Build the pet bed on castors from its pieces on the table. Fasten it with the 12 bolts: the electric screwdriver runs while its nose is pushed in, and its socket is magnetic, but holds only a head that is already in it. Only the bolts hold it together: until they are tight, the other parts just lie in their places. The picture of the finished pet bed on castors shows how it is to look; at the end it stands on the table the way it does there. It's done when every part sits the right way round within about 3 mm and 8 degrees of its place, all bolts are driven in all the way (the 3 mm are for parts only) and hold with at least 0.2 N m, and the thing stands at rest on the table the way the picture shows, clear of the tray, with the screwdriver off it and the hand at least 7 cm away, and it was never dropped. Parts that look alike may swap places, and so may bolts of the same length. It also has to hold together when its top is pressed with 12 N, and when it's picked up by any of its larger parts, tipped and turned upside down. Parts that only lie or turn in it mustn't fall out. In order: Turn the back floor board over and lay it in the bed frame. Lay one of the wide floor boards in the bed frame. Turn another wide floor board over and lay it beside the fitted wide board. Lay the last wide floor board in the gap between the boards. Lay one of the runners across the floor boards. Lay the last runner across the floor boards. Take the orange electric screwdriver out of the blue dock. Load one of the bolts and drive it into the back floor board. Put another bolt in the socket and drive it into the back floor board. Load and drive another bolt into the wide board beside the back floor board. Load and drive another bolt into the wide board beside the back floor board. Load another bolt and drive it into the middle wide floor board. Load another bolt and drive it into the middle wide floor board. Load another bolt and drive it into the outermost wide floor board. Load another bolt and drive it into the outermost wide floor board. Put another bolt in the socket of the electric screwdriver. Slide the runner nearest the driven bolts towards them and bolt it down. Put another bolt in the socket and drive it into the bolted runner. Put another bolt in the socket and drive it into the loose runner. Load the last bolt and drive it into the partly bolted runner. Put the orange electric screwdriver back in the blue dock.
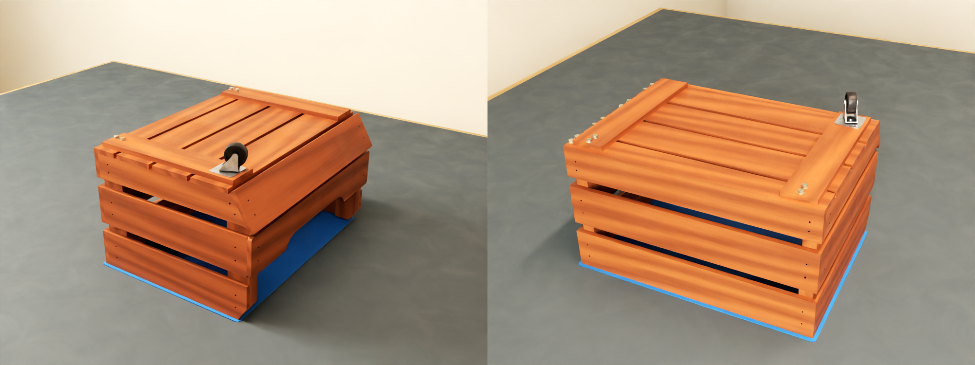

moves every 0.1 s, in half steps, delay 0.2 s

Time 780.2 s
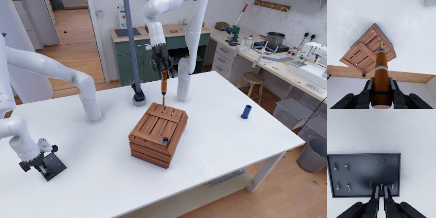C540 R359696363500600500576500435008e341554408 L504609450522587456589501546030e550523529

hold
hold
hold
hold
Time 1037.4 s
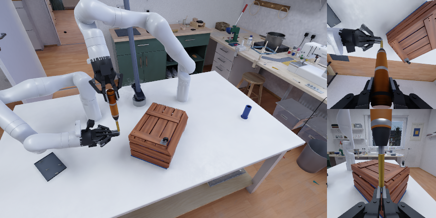C540 R446654391593515533534500406002e310606398 L449602391522588457588500547030e493552469

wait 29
R500500500500500500514
R500500500500500500506
hold
hold
hold
hold
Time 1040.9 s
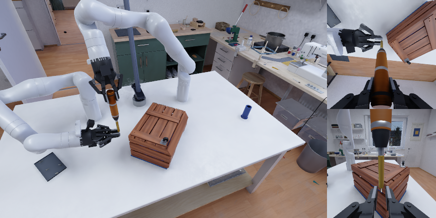C540 R447654391593515533534500406013e310606398 L449602390522588458588500547030e493553469

hold
hold
hold
hold
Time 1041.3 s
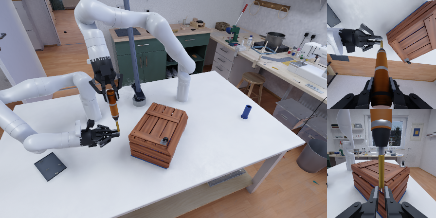C540 R446654391593515533534500406012e310606398 L449602390522588457588500547030e493552469

hold
hold
hold
hold
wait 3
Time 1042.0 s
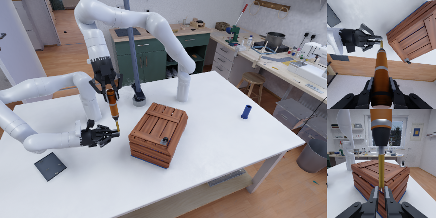C540 R446654391593515533534500406012e310606398 L449602390522588457588501547030e493552469

hold
hold
hold
hold
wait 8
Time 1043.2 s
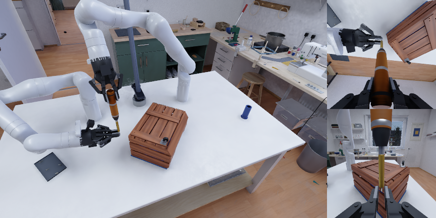C540 R446654391593515533534500406012e310606398 L449602390522588457588500547030e493552469

hold
hold
hold
hold
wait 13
